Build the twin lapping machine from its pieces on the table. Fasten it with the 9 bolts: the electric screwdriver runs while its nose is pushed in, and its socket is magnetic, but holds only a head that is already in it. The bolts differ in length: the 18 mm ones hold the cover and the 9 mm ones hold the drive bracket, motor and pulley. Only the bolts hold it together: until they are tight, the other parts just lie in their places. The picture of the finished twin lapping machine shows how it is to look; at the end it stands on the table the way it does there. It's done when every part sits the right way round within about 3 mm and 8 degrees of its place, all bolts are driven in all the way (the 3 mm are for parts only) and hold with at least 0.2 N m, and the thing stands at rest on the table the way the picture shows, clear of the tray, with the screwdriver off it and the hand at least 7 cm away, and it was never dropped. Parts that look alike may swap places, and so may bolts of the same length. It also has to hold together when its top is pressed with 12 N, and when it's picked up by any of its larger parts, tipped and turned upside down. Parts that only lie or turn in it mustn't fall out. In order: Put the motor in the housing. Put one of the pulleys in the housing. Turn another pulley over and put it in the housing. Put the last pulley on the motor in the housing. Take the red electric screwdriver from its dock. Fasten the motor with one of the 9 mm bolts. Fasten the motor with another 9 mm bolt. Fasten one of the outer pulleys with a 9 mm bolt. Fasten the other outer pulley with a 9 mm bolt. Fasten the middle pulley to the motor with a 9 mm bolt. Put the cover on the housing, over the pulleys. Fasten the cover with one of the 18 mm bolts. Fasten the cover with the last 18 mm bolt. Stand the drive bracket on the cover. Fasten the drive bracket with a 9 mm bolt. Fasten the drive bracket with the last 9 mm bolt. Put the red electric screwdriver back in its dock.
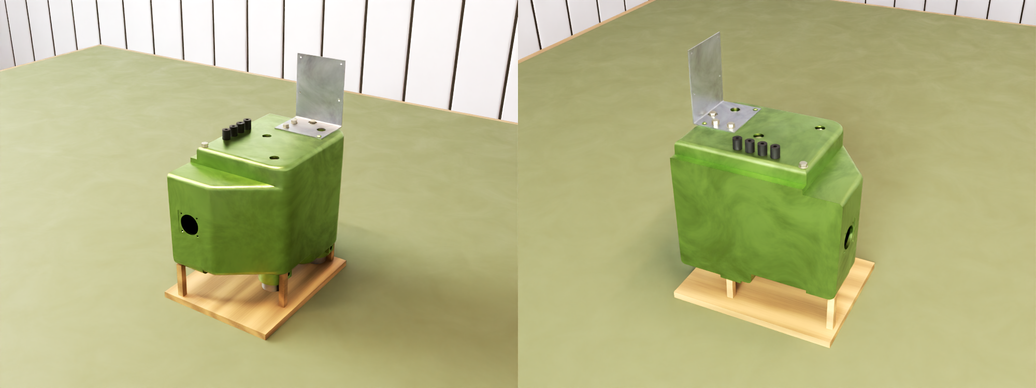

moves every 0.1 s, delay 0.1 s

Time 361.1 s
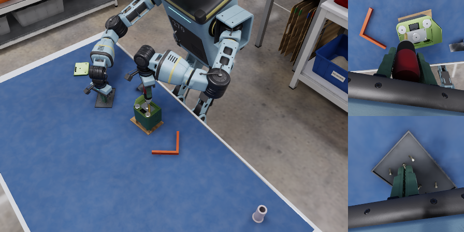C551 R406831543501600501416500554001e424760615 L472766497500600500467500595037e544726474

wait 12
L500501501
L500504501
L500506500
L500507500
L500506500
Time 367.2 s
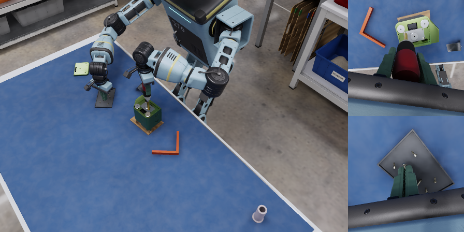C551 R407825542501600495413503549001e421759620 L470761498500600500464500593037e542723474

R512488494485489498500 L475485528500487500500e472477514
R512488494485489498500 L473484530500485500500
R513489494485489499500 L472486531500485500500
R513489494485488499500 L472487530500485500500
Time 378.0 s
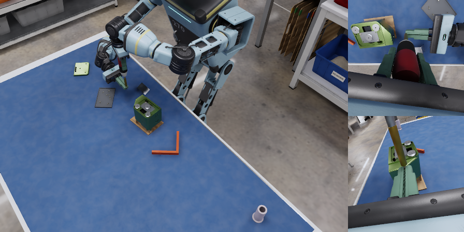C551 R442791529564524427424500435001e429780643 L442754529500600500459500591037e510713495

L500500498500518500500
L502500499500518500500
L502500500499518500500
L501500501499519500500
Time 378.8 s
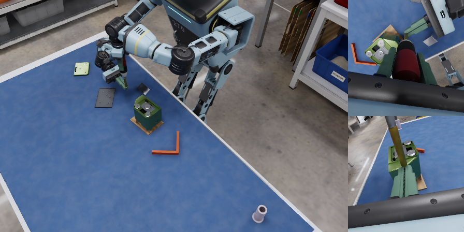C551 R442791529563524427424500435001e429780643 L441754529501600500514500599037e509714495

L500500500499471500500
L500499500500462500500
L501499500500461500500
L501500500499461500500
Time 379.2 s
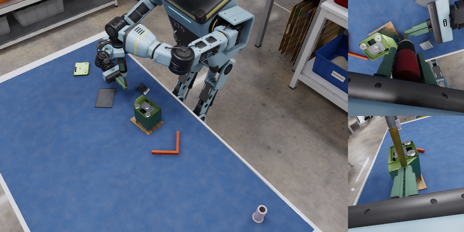C551 R442791529564524427424500434001e429780643 L441754529501600500483500599037e509714495

L500500500499461500500
L500500500500460500500
L500499500500469500500
L500499500500485500500
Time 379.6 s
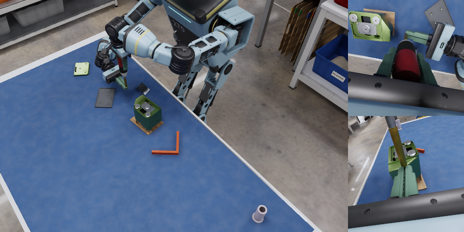C551 R442791529564524427424500434001e429780643 L442754529501600500431500573037e510713495

hold
hold
hold
hold
hold
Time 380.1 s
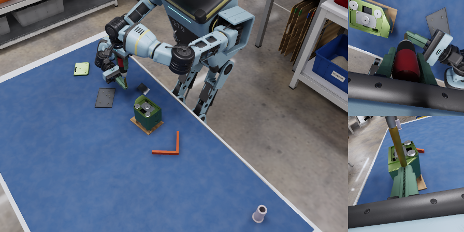C551 R442791529564524427424500435001e429780643 L442754529501600500422501563037e510713495

hold
hold
R500500500500500500514
R500500500500500500512
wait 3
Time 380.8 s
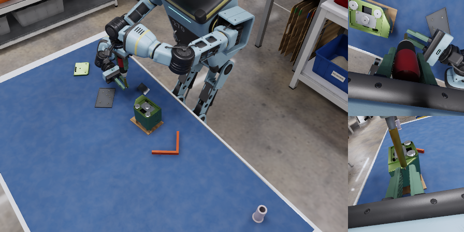C551 R442791529564524427424500435013e428780643 L442755529501600500422501563037e510713495

hold
hold
hold
hold
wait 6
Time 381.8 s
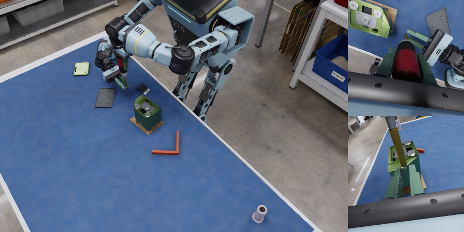C551 R442791529564524427424500435013e429780643 L442754529501600500422500563037e510713495

hold
hold
hold
hold
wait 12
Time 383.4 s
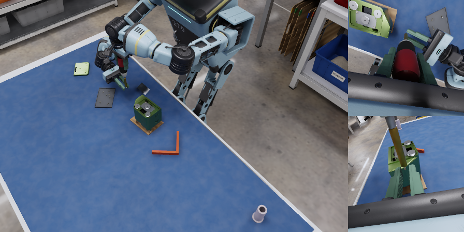C551 R442791529564524427424500435013e429780643 L442754529501600500422500563037e510713495

hold
hold
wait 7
R498499503 L501498500
R495498506 L501497500
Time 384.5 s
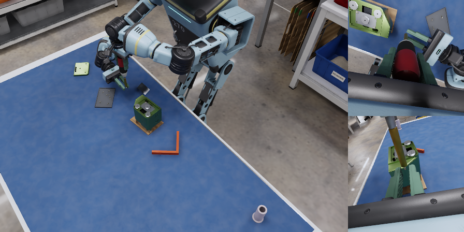C551 R442791529564524427424500435013e429780643 L442754529501600500422500563037e510713495

R490496512500499501500 L501495499
R486494517 L502493498500501500500
R484496517500497503500 L506494492500503500500
R486501514500494505500 L512497486500507500500
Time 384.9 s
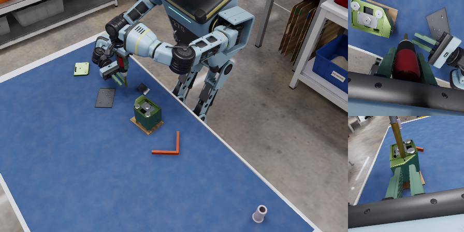C551 R437789535564525427425499434013e427779647 L442753528501600500423500564037e510712495

R490505508500491509500 L519500476500511500500e522496480
R493510503500489511500 L524503468500513500500
R495512501500487513500 L528505464500515500500
R495511500500487514500 L529505465500516500500
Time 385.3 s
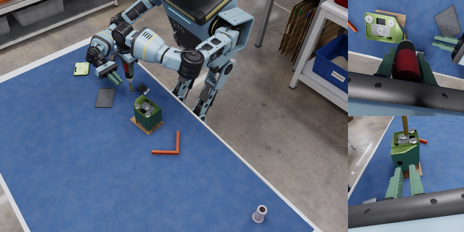C551 R432792538570534437436489424013e424776645 L451754517501600500435500576037e518712487

R495513500500487514500 L529507464500516500500
R493514501500486514500 L528507464500515500500
R493513501500486514500 L526506466500515500500e533503485
R494513501500487514500 L524505469500514500500
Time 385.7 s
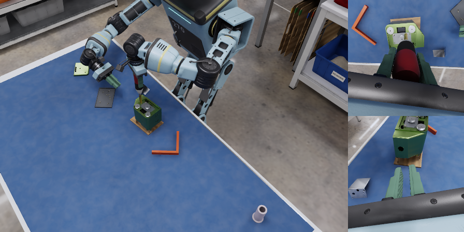C551 R429798538573548451456477413013e421771636 L463757501500600500454500589037e534715478

R494512500500487514500 L519504477500510500500
R494514500500487513500 L513503485500506499500
R492512499500486514500 L505500493
R492512500500486514500 L501498498500501500500
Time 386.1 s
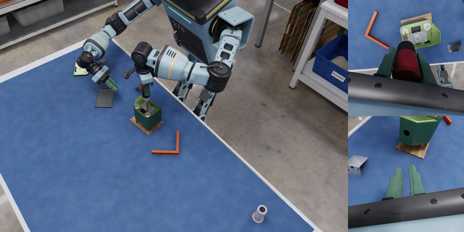C551 R427803538570562465479470407013e421766628 L471759492500600500467500594037e544717474

R492512500500487514500
R492513500500487514500
R491512499500487514500
R492512499500487514500 L500499500
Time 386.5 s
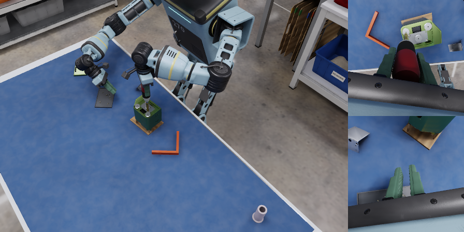C551 R423808538561576478505468405013e421761621 L471759492500600500467500594037e544717474

R492512500500487514500
R492511499500487514500
R491511499499487513500
R491511499499486513500
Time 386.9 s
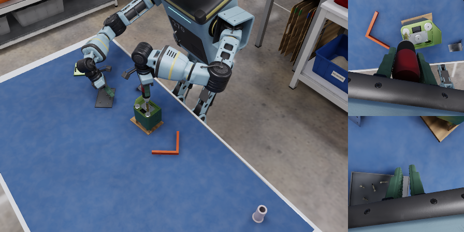C551 R420813537548587488530471409013e422757615 L471759492500600500467500594037e544717474

R490512500500487514500
R491512499500487514500
R492512499500487514500
R491511499500487514500
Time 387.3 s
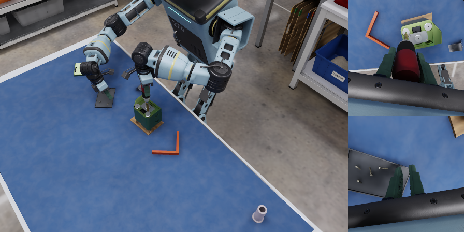C551 R415818536531595495553479418013e423756612 L471759492500600500467500594037e544717474

R490511499500486514500
R490511498499487514500
R491510498499488513500
R491508499500488512500
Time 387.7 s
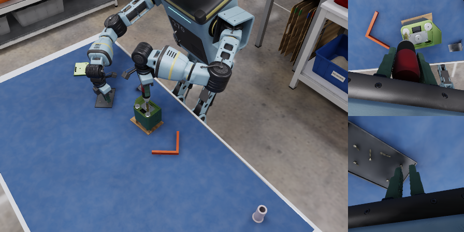C551 R412823536512599499571491430013e424755610 L471759492500600500467500594037e544717474

R494506499500491509500
R496504498500494506500
hold
hold
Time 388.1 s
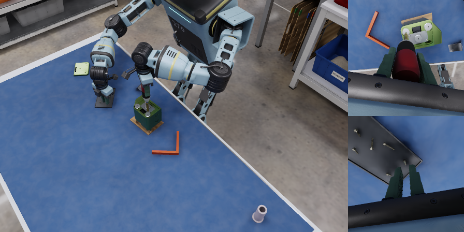C551 R409826535500600500579500439013e424755609 L471759492500600500467500594037e544717474

hold
hold
hold
hold
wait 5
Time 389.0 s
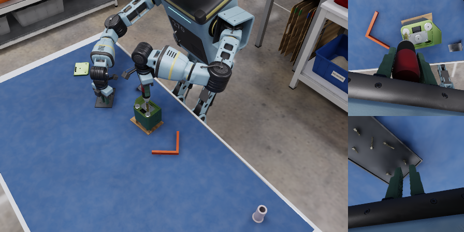C551 R409825535500600500579500439013e424755609 L471759492500600500467500594037e544717474

hold
R500501501500500500503
R501503502
R503506504500500500494
R503508504
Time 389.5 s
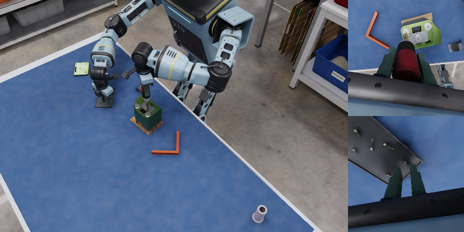C551 R409826536500600500579500439016e424755609 L471759492500600500467500594037e544717474

R503508503
R502507502
R501506501
R500505500
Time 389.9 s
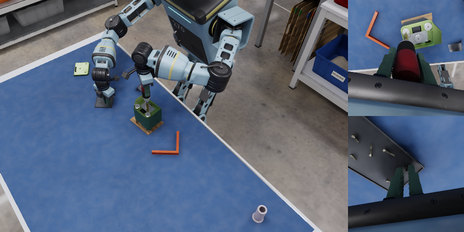C551 R410830537500600500579500439010e424757611 L471759492500600500467500594037e544717474

R500504500
R500502500
hold
hold
hold
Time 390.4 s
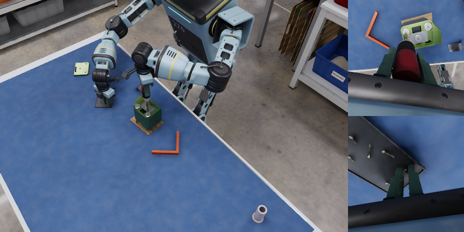C551 R410831537500600500579500439010e425757610 L471759492500600500467500594037e544717474

hold
R500500500500500501489
hold
hold
hold
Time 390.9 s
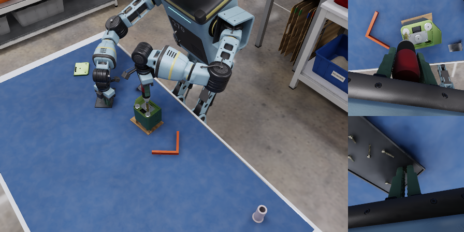C551 R410831537499600500579501439006e425757610 L471759492500600500467500594037e544717474

hold
hold
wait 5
R500498500
R500495501
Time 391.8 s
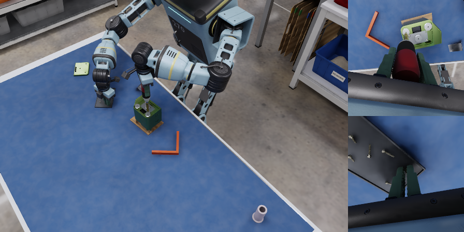C551 R410831537499600500579501439006e425757610 L471759492500600500467500594037e544717474

R500494502
R500497504
R500501504
R500504503
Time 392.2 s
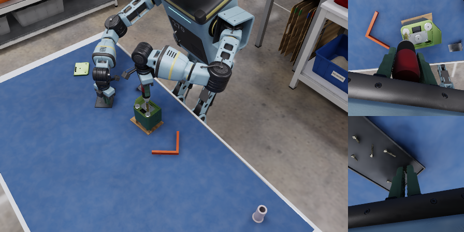C551 R410829537499600500579501439006e424757612 L471759492500600500467500594037e544717474

R500505501
R500503500
R501501499500500500514
R500500500
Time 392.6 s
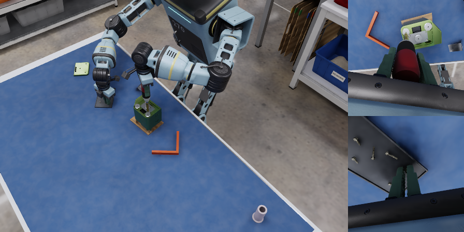C551 R410831538499600500579501439006e424757612 L471759492500600500467500594037e544717474

R500500500500500500496
hold
R500500500
hold
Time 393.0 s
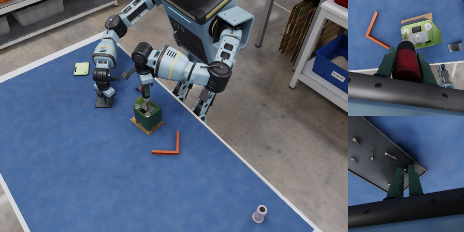C551 R410831538499600500579501439010e424757612 L471759492500600500467500594037e544717474

R500498500
R500494500
R499490498
R497490496500500500505
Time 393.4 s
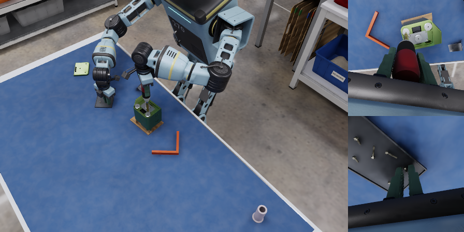C551 R410829538499600500579501439010e424757612 L471759492500600500467500594037e544717474

R497493495
hold
hold
hold
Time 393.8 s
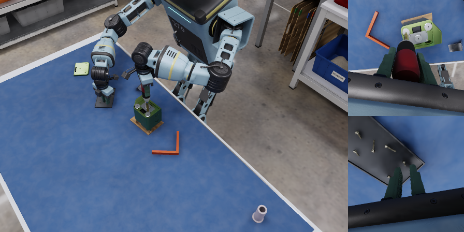C551 R409827536499600500579501439015e424755611 L471759492500600500467500594037e544717474

hold
R500500500500500500503
hold
hold
R500500500500500500494
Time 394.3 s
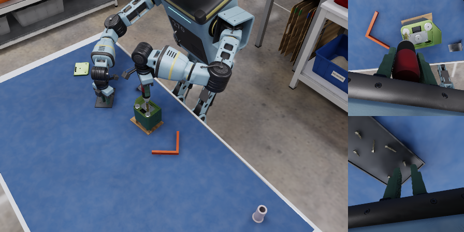C551 R409827536499600500579501439018e424755610 L471759492500600500467500594037e544717474

hold
hold
hold
hold
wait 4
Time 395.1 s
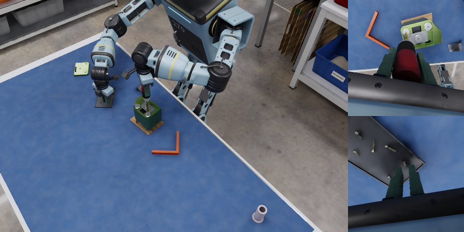C551 R409827536499600500579501439012e424755610 L471759492500600500467500594037e544717474

hold
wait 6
R500501500
R500502500500500500503
R500504501
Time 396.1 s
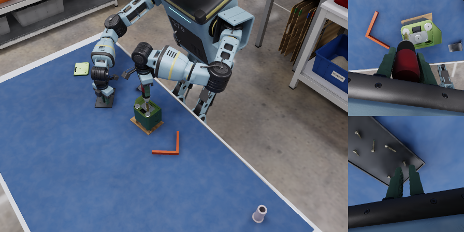C551 R409827536499600500579501439012e424755610 L471759492500600500467500594037e544717474

R500505500500499500496
R500506500
R500505500
R499505500
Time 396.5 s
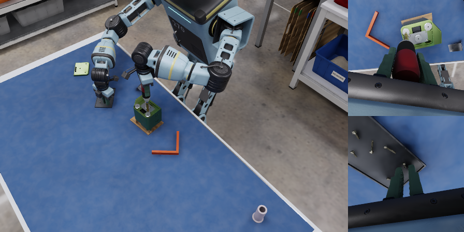C551 R409830536499600500580501440011e425756610 L471759492500600500467500594037e544717474

R500504499
R500505499
R500505500
R500500500
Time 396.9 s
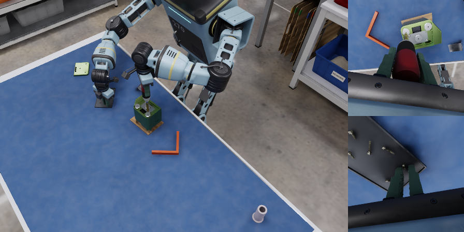C551 R409831536499600500580500440011e425757609 L471759492500600500467500594037e544717474

hold
hold
hold
hold
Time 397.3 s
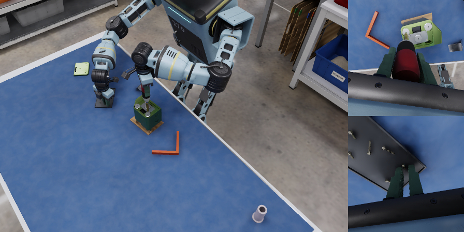C551 R409831536499600500580500440011e425757609 L471759492500600500467500594037e544717474

hold
hold
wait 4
R500500501500500500489
hold
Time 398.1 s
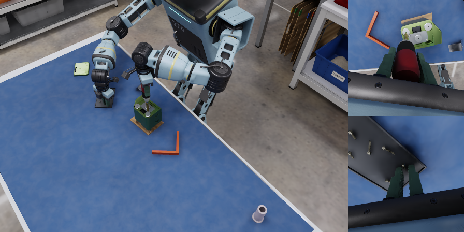C551 R409831536499600500580501440011e425757609 L471759492500600500467500594037e544717474

hold
hold
hold
hold
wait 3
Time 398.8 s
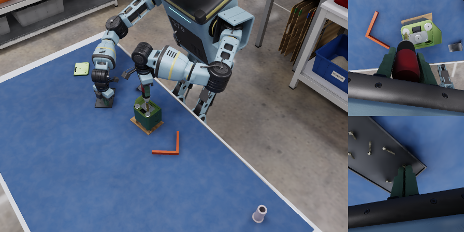C551 R409831536499600500580500440001e425757609 L471759492500600500467500594037e544717474

hold
hold
hold
hold
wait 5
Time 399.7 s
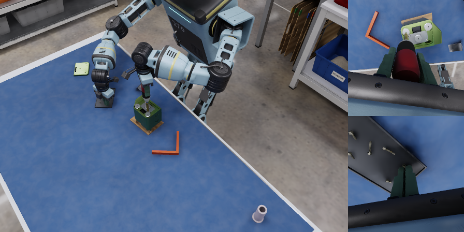C551 R409831536499600500580501440001e425757609 L471759492500600500467500594037e544717474

hold
hold
hold
hold
hold
